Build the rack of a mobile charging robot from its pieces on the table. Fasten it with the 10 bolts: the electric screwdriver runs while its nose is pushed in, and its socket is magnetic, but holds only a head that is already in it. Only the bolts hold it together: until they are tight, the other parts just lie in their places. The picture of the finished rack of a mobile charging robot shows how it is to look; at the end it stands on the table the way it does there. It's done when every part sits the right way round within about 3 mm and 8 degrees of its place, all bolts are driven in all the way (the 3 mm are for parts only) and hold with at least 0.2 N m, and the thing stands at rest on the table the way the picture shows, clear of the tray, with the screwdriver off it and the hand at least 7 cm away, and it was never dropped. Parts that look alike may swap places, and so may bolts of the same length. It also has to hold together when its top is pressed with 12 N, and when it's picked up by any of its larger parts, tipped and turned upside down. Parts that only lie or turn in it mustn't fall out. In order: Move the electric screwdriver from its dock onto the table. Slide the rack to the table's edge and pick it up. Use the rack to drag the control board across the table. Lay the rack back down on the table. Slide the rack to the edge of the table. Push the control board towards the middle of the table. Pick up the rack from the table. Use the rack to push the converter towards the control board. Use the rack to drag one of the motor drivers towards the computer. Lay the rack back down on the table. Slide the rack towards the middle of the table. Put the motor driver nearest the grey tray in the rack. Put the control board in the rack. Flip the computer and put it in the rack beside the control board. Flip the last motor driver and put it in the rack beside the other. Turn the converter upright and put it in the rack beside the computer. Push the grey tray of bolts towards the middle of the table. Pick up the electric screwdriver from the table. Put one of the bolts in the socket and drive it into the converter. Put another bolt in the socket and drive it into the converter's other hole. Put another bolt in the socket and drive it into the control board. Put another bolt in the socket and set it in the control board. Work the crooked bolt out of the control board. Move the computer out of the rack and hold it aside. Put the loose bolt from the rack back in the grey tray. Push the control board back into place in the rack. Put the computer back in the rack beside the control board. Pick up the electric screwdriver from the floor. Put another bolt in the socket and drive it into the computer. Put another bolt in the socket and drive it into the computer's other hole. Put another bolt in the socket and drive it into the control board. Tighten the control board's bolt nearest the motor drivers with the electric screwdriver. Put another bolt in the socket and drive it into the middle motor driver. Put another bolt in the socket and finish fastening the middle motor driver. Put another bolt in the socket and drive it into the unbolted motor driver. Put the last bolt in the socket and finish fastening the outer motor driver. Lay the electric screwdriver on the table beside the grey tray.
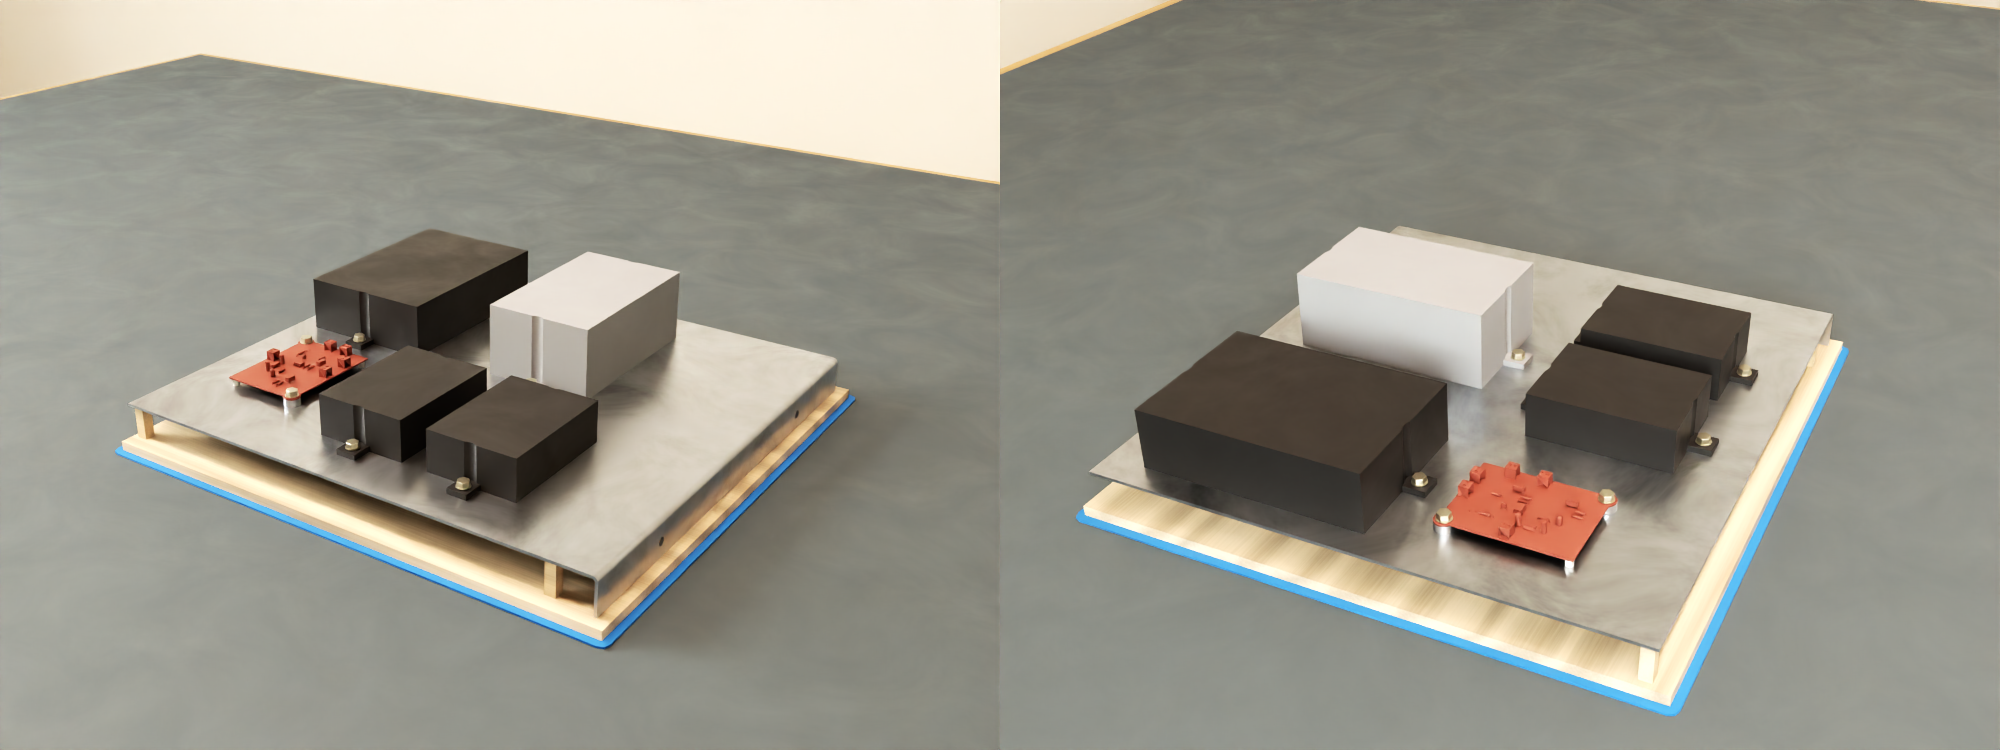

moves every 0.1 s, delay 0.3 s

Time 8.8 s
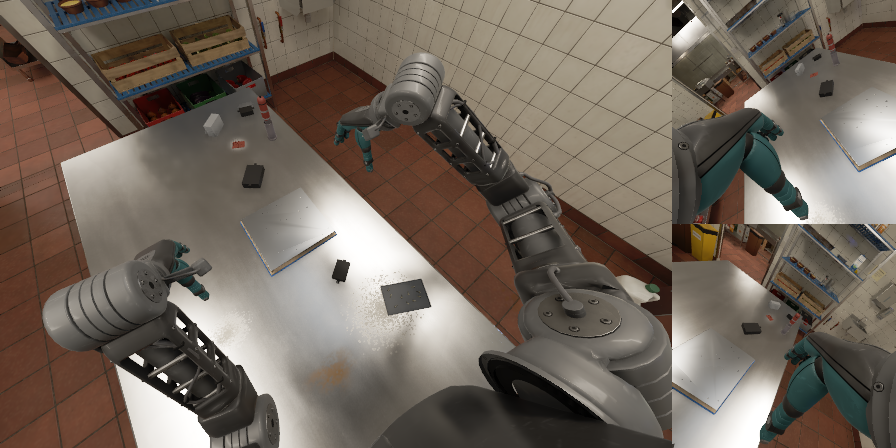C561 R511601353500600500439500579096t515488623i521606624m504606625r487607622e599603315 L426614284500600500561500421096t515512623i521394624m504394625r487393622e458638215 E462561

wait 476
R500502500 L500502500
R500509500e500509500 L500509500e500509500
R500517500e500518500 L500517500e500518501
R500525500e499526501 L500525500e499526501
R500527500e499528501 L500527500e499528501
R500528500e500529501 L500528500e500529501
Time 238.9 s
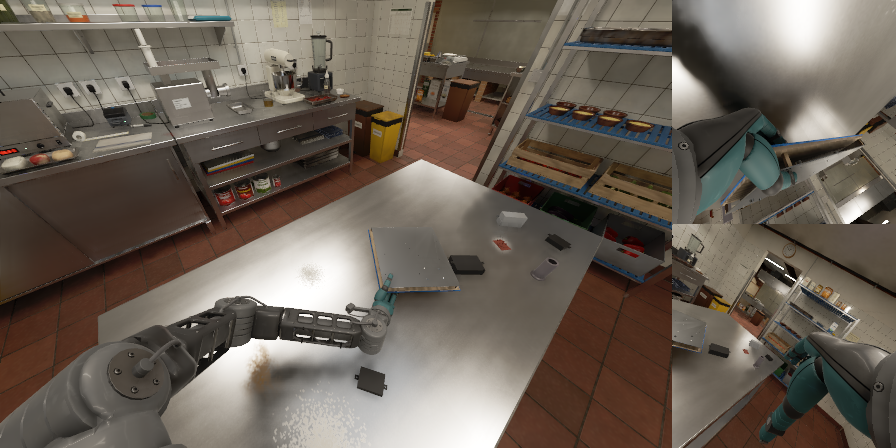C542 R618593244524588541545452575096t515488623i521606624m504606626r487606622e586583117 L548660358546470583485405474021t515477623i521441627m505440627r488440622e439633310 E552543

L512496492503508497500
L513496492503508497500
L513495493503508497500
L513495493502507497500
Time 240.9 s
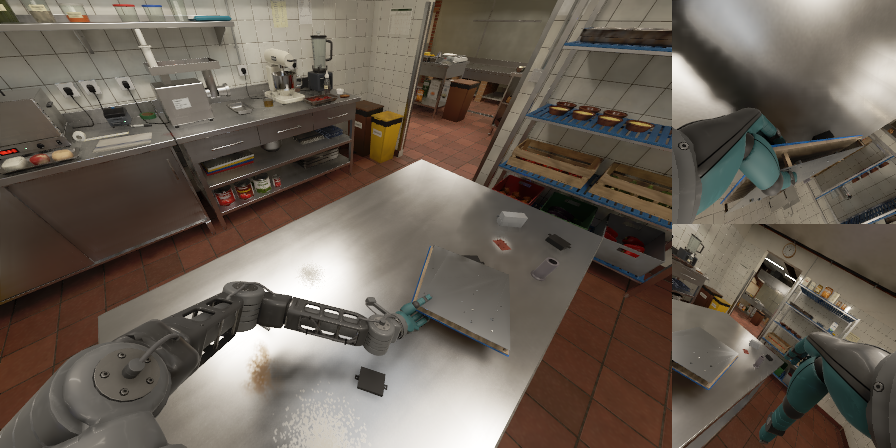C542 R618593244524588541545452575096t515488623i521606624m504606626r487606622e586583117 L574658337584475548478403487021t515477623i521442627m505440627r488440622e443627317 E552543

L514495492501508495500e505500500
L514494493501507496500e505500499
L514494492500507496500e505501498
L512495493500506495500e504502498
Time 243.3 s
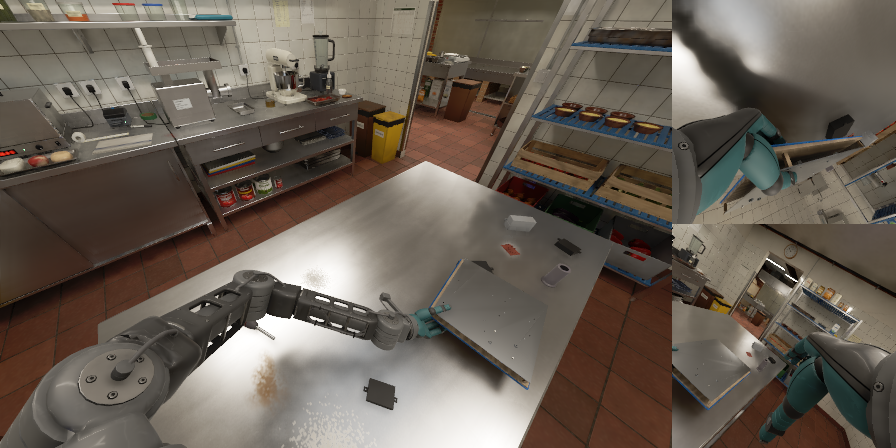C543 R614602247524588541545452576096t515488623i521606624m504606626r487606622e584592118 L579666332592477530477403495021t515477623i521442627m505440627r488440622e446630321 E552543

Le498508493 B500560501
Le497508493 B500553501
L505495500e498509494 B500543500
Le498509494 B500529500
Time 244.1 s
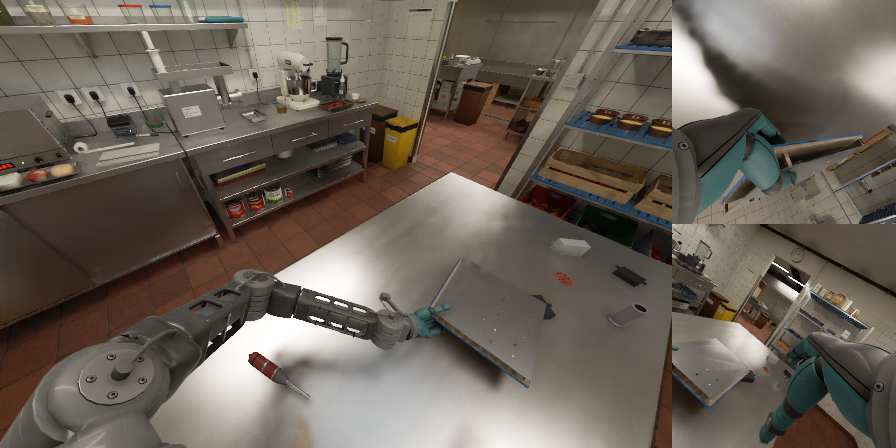C543 R614597243524588541546452575096t515488623i521606624m504606626r487607622e581587116 L581660329593477528477403495021t515477623i521441627m505440627r488440622e448625321 E552543

Le497508494
Le497508494
Le497508493
Le497509493
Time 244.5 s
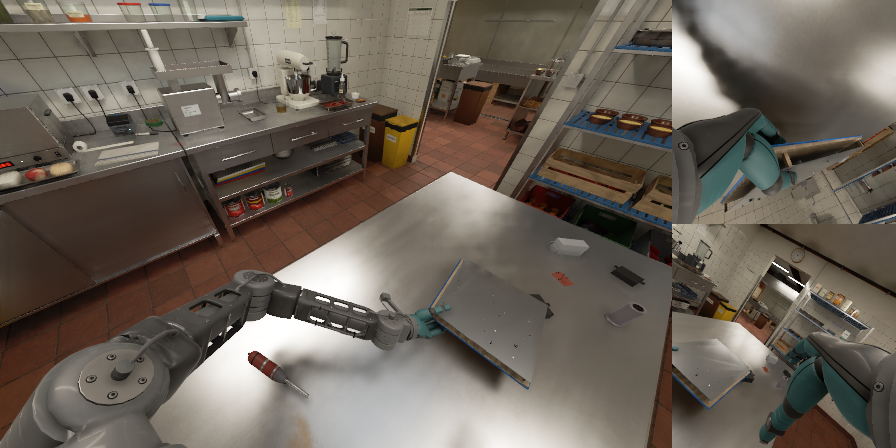C543 R615597242525588541546452575096t515488623i521606624m504606626r487606622e581587116 L582661327593477528477403495021t515477623i521442627m505440627r488440622e447625322 E552543

Lr501507497e497508493
Le497508494
Le497508494
L502498501
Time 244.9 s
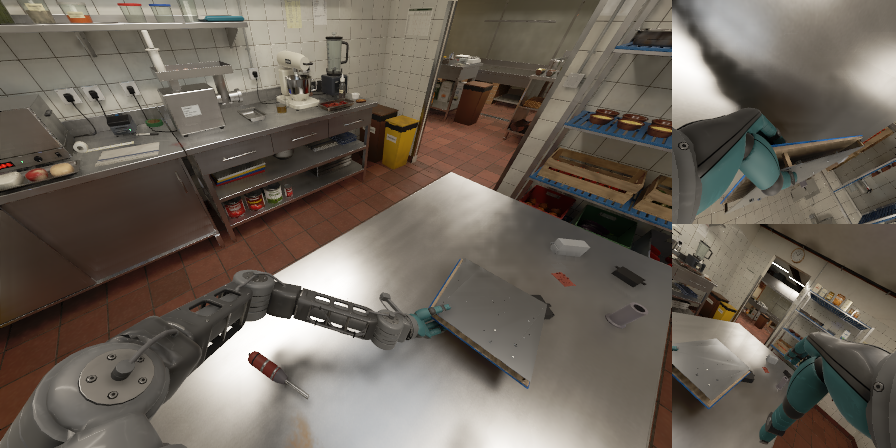C543 R615597242525588541546452575096t515488623i521606624m504606626r487606622e581587116 L582661328593477528477403495021t515477623i521442627m505440627r488440622e447625321 E552543

Lr500506498
hold
L502495501
hold
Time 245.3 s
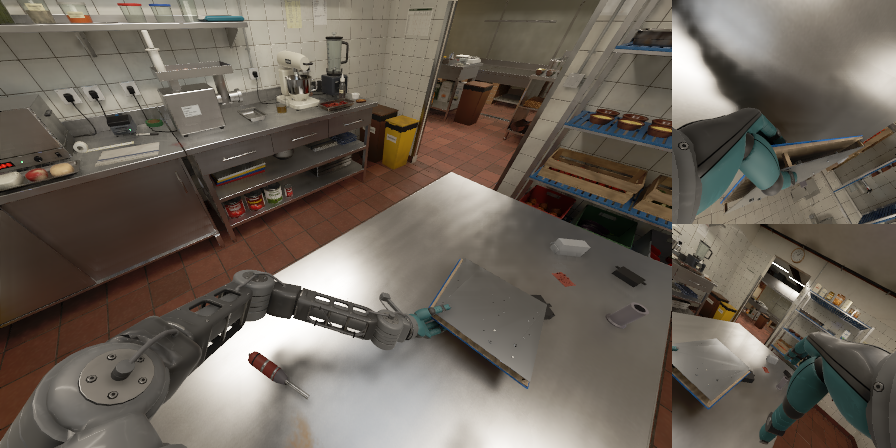C543 R615597242525588541546452575096t515488623i521606624m504606626r487606622e581587116 L582661328593477528477403495021t515477623i521442627m505440627r488440621e447625321 E552543

Lr501507497
Lm500519490
hold
Lr501506498
hold
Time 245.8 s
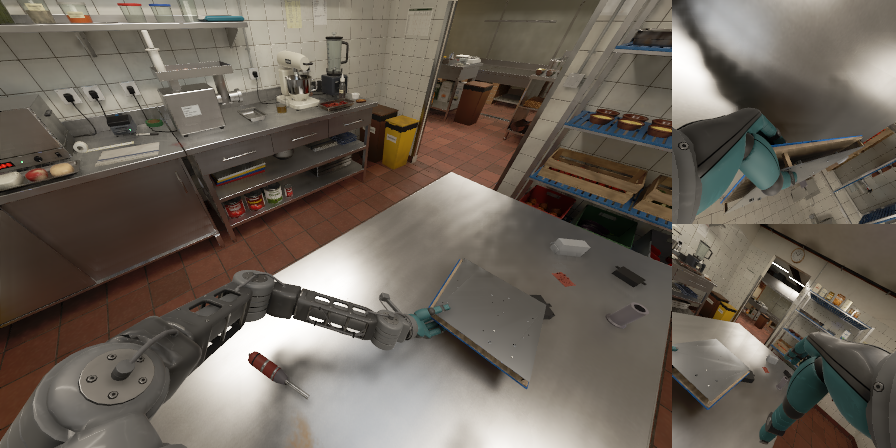C543 R615597242525588541546452575096t515488623i521606624m504606626r487606622e581587116 L582661328593477528477403495021t515477623i521442627m505440627r487440621e447625321 E552543

hold
Lr500506498
hold
hold
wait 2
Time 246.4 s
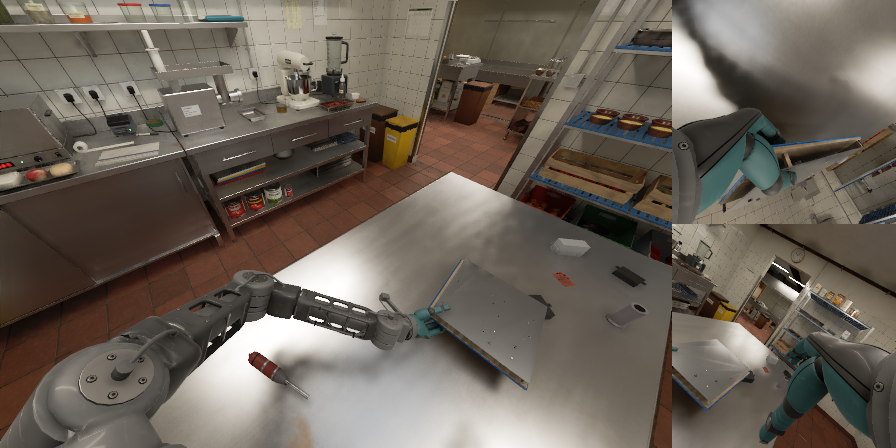C543 R615597242525588541546452575096t515488623i521606624m504606626r487606622e581587116 L582661328593477528477403495021t515477623i521441627m503440627r488440621e447625321 E552543

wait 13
Lt505466488
Lm502520491
hold
hold
E497500
E481500
E452499
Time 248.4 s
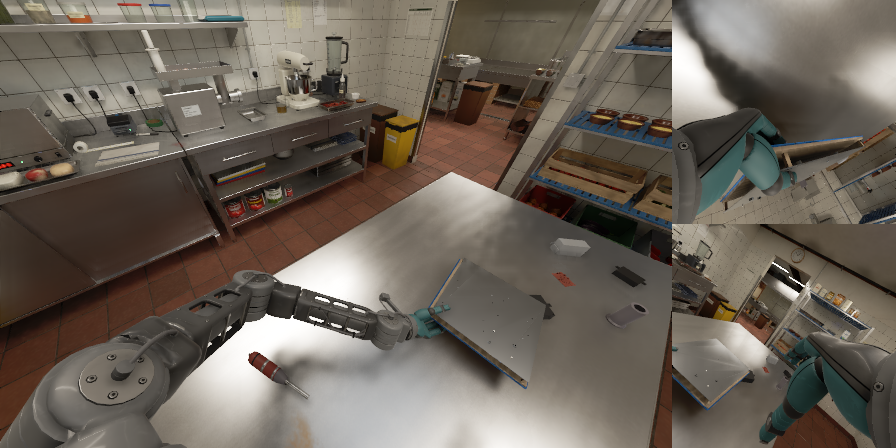C543 R615597242525588541546452575096t515488623i521606624m504606626r487607622e581587116 L582661328593477528477403495021t515477623i521441627m505440627r487440621e447625321 E552543

E417499
E385499
E364500
E356500
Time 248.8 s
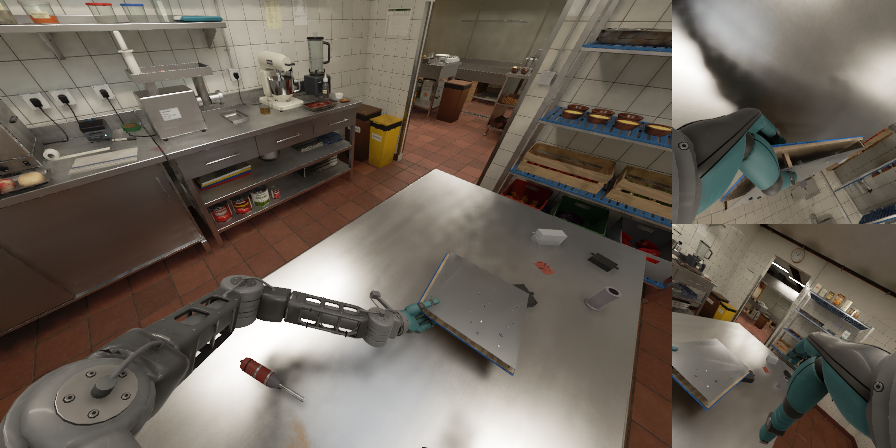C543 R614597249522588542541452578096t515488623i521606624m504606626r487606622e588587121 L575661333591477534477403494021t515477623i521441627m506440627r487440621e441625318 E546543

E364500
E385499
E418499
hold
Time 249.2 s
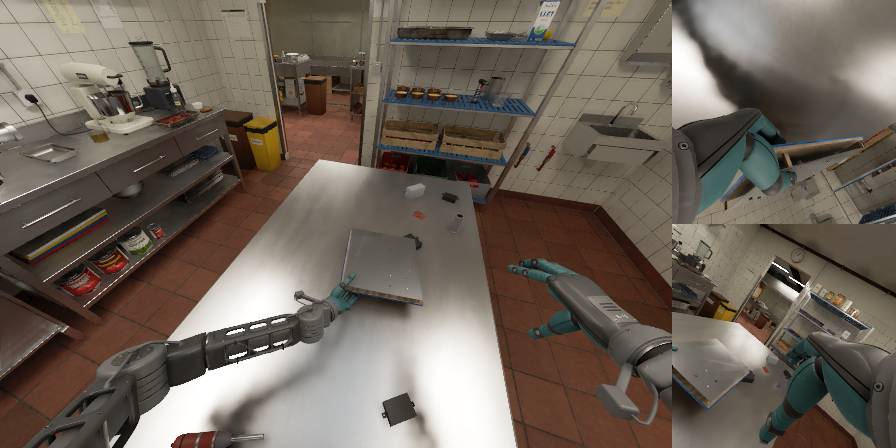C543 R591598303498588548498452588096t515488623i521606624m504606626r487606622e631588179 L516662357563477574483403483021t515477623i521441627m506440627r487440621e407626278 E514543

hold
hold
hold
Lt505466488
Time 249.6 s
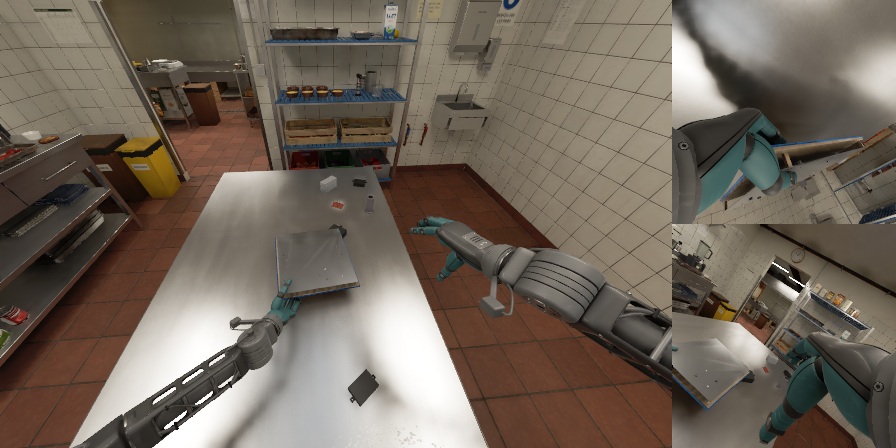C543 R550595334480588543463452580096t515488623i521606624m504606626r487606622e637585236 L461659354528477593491403478021t515477623i521441627m506440627r487440621e392623238 E495542

hold
hold
hold
hold
hold
hold
hold
hold
Lt506466488
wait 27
L502491503504499497500
L505486505502498496500
L510480509501497497500
